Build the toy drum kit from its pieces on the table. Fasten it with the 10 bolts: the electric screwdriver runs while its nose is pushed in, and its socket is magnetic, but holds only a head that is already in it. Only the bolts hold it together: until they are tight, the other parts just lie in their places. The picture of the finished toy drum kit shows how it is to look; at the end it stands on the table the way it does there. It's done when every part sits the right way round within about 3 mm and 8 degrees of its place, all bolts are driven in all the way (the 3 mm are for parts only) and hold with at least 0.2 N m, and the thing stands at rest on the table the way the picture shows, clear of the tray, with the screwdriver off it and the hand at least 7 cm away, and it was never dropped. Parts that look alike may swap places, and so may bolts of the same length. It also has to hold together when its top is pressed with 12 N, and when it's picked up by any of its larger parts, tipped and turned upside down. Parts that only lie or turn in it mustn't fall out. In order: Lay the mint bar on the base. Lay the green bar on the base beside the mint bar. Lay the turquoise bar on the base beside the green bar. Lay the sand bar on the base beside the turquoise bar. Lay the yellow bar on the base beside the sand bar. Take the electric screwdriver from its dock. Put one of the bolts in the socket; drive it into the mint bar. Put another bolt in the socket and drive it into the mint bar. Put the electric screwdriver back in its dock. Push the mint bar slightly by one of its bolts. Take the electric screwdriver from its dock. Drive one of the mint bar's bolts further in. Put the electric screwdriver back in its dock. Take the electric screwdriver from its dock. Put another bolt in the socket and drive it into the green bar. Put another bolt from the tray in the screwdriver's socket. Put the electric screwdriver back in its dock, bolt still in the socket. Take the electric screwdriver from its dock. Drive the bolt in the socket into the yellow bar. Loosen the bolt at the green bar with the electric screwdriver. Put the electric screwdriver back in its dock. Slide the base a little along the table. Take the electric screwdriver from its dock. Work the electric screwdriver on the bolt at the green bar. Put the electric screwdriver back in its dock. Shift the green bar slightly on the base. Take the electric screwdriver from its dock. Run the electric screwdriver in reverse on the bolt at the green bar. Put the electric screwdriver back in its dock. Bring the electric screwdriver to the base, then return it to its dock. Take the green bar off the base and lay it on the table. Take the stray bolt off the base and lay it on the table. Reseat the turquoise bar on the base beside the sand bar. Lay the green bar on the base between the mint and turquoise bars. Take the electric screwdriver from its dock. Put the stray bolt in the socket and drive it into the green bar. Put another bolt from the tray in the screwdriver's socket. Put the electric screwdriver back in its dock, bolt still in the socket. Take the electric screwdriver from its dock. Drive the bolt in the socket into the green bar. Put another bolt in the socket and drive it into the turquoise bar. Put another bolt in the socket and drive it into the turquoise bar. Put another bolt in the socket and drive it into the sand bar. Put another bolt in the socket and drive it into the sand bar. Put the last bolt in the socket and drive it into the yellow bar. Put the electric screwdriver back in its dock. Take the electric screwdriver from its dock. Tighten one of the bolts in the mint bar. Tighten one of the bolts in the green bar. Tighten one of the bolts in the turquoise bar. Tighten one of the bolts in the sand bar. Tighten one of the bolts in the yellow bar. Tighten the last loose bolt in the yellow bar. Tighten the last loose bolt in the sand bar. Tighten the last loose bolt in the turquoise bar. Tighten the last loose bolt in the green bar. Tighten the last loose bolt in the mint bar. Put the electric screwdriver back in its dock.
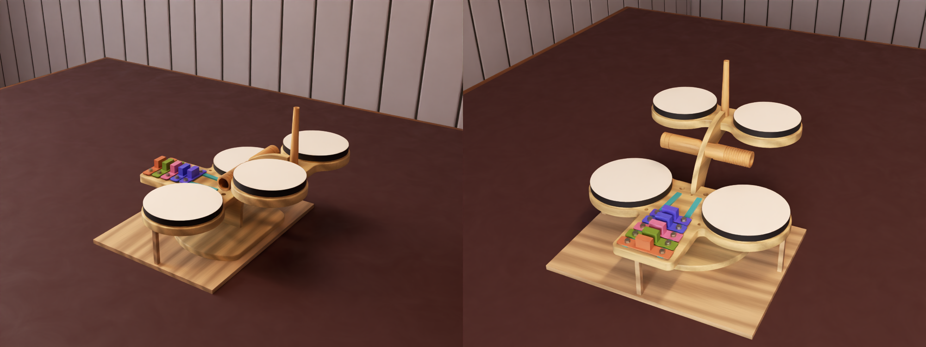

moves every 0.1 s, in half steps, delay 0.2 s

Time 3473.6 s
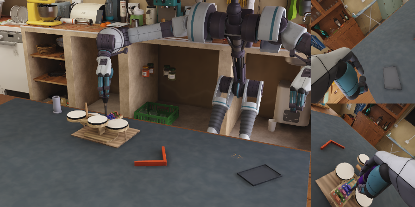C521 R440646659498600494489494401025t521536653i533580655m509582654e448607801 L627627557500600500559500581000t524456634i527428635m509446593e734614633

hold
R499498503
hold
R498498501
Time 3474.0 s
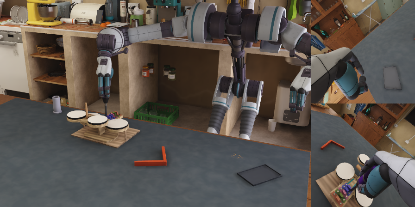C521 R440646659499600494489494401025t521536653i533580655m509582654e448607801 L627627557500600500559500581000t524456634i527428635m509446593e734614633

R497498499
hold
R498498497
R501498497
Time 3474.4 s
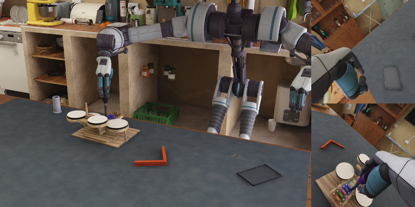C521 R439646659499600494489494401025t521536653i533580655m509582654e448607801 L627627557500600500559500581000t524456634i527428635m509446593e734614633

R502498496
R503498498
R504498500
R504498502
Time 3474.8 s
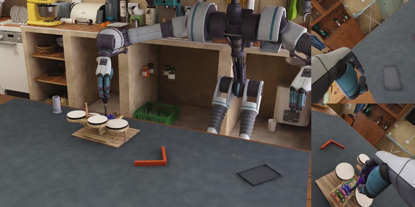C521 R440646659499600495489494401025t521536653i533580655m509582654e448608800 L627627557500600500559500581000t524456634i527428635m509446593e734614633

R503498505
hold
R499500503
R498500501
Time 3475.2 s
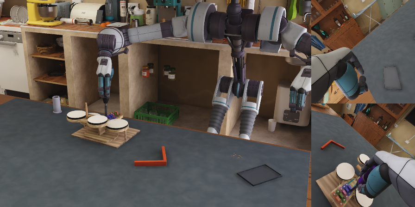C521 R440646659498600494489494401025t521536653i533580655m509582654e448607801 L627627557500600500559500581000t524456634i527428635m509446593e734614633

R497500499
hold
hold
hold
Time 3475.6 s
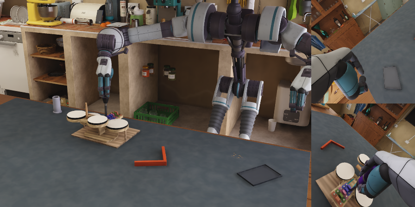C521 R440646659498600494489494401025t521536653i533580655m509582654e448608801 L628627557500600500559500581000t524456634i527428635m509446593e734614633

hold
hold
hold
hold
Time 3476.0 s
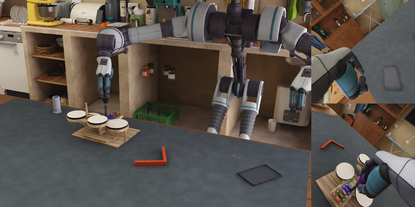C521 R440646659498600494489494401025t521536653i533580655m509582654e448608801 L628627557500600500559500581000t524456634i527428635m509446593e734614633

Rm499484493
hold
hold
Rt502525492
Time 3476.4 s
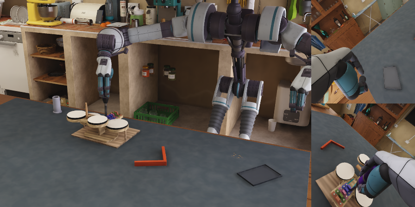C521 R440646659498600494489494401025t522536653i533580655m509582654e448608801 L628627557500600500559500581000t524456634i527428635m509446593e734614633

hold
hold
Ri498491497
hold
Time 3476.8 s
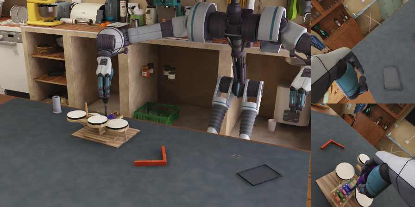C521 R440646659499600494489494401024t522536653i533580655m509582654e448608801 L627627557500600500559500581000t524456634i527428635m509446593e734614633

hold
Rt501526491
Rt501527491m500483493
Ri499490497
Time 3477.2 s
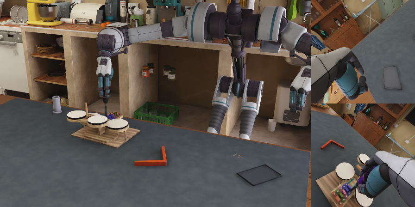C521 R440646659499600494489494401024t522536653i533580654m509582654e448608801 L627627557500600500559500581000t524456634i527428635m509446593e734614633

hold
hold
hold
hold
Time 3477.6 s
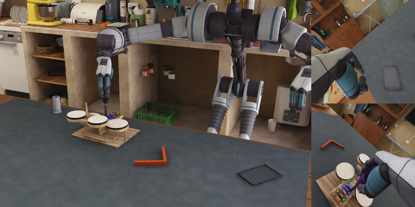C521 R440646659498600494489494401024t522536653i534580654m510582654e448608801 L627627557500600500559500581000t524456634i527428635m509446593e734614633

Rm499484493
Ri498491497
hold
hold
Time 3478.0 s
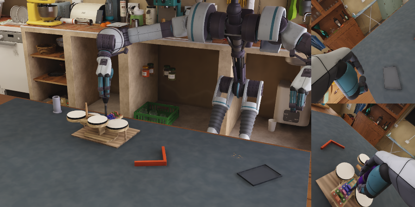C521 R440646659498600494489494401024t522536653i534580654m510582654e448608801 L627627557500600500559500581000t524456634i527428635m509446593e734614633

Rm499483493
hold
Rt502528490
hold
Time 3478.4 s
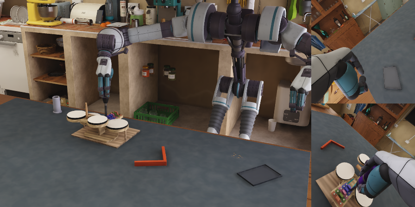C521 R440646659498600495489494401024t522536653i533580654m510582654e448608801 L627627557500600500559500581000t524456634i527428635m509446593e734614633

hold
Ri498490497
hold
hold
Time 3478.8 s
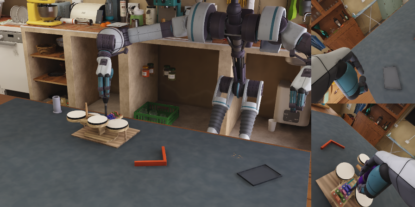C521 R440646659498600494489494401024t522536653i533580654m510582654e448608801 L627627557500600500559500581000t524456634i527428635m509446593e734614633

hold
hold
hold
hold
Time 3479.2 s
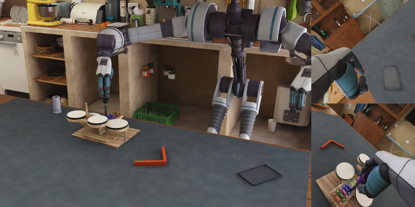C521 R440646659498600494489494401024t522536653i533580654m510582654e448608801 L627627557500600500559500581000t524456634i527428635m509446593e734614633

hold
hold
hold
hold
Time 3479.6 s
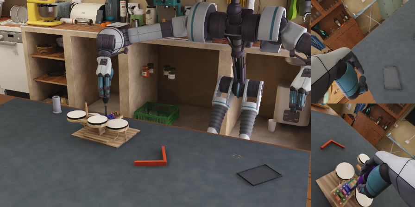C521 R440646659498600494489494401024t522536653i533580654m510582654e448608801 L627627557500600500559500581000t524456634i527428635m509446593e734614633

hold
hold
hold
hold
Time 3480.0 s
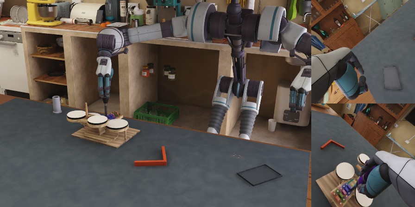C521 R440646659498600494489494401024t522536653i533580654m510582654e448608801 L627627557500600500559500581000t524456634i527428635m509446593e734614633

hold
hold
hold
hold
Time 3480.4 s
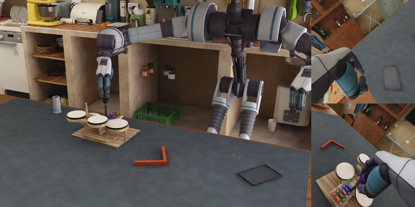C521 R440646659498600494489494401024t522536653i533580654m510582654e448608801 L627627557500600500559500581000t524456634i527428635m509446593e734614633

hold
hold
hold
hold
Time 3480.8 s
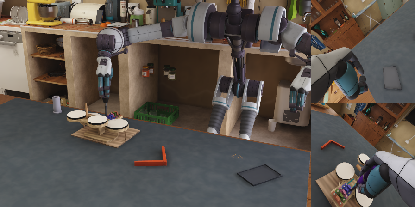C521 R440646659498600494489494401024t522536653i533580654m510582654e448608801 L627627557500600500559500581000t524456634i527428635m509446593e734614633

hold
hold
hold
hold
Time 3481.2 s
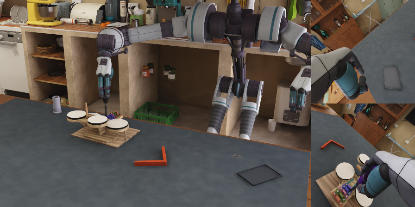C521 R440646659498600494489494401024t522536653i533580654m510582654e448608801 L627627557500600500559500581000t524456634i527428635m509446593e734614633

hold
hold
hold
hold
